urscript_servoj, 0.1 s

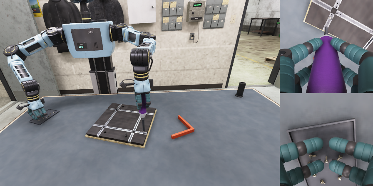R joints 58 61 -93 102 -122 62 -10, 430 -293 8, 11 -6 -99, -48 -88 0, 6, tips 19 -11 109, 19 11 109, -19 11 109, -19 -11 109. L joints 78 42 -76 54 80 -90 22, 593 367 189, -1 0 -100, -98 -19 1, 11, tips 19 13 130, 19 -13 129, -19 -9 129, -19 10 129. Torso joints 729. Base. Camera 1162 385 548, -89 -4 -46, -2 100 -5
servoj([1.0118, 1.0590, -1.6236, 1.7857, -2.1218, 1.0882, -0.1744]) # right
rq_move(241) # right
set_thumb([0.019, -0.011, 0.109]) # right
set_index([0.019, 0.011, 0.109]) # right
set_middle([-0.019, 0.011, 0.109]) # right
set_ring([-0.019, -0.011, 0.109]) # right
servoj([1.3647, 0.7353, -1.3281, 0.9480, 1.3906, -1.5703, 0.3859]) # left
rq_move(231) # left
set_thumb([0.019, 0.013, 0.130]) # left
set_index([0.019, -0.013, 0.129]) # left
set_middle([-0.019, -0.009, 0.129]) # left
set_ring([-0.019, 0.010, 0.129]) # left
set_torso([0.729])
set_base([0.000, 0.000, 0.0000])

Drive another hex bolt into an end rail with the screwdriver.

servoj([1.0127, 1.0608, -1.6231, 1.7879, -2.1210, 1.0892, -0.1745]) # right
servoj([1.3641, 0.7394, -1.3422, 0.9522, 1.3966, -1.5581, 0.3871]) # left
rq_move(255) # left
set_thumb([0.018, 0.001, 0.125]) # left
set_index([0.022, 0.007, 0.119]) # left
set_middle([-0.016, 0.006, 0.121]) # left
set_ring([-0.016, -0.004, 0.122]) # left
set_base([0.000, 0.000, -0.0001])
